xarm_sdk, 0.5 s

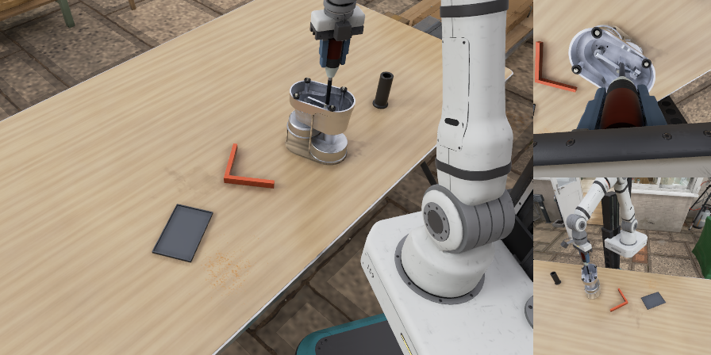R 95 -508 1047, -1 0 -100, -100 3 1, 37. Base. Camera 508 372 1679, -19 -65 -74, -96 27 1
arm.set_servo_cartesian([94.7, -507.5, 1046.9, 179.6, 0.2, -91.7])
arm.set_gripper_position(285)
base.move(0.0, 0.0, 0.0)

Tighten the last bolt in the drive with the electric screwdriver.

arm.set_servo_cartesian([94.9, -507.3, 1044.0, 179.6, 0.3, -91.7])
arm.set_gripper_position(2)
base.move(0.0, -0.1, 0.0)
